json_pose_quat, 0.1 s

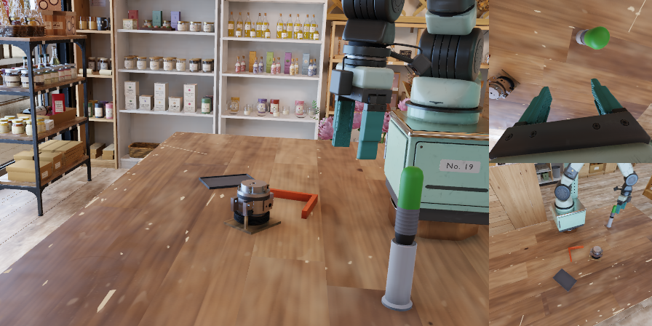R 228 355 252, 4 1 -100, -40 92 0, 73. Camera 312 1167 430, 10 -96 -26, -99 -11 3
{"arm": {"position": [0.228, 0.355, 0.252], "rotation": [0.023, -0.204, 0.979, 0.003], "gripper": 0.073}}

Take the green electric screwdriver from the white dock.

{"arm": {"position": [0.175, 0.372, 0.259], "rotation": [0.011, -0.204, 0.979, 0.002], "gripper": 0.071}}
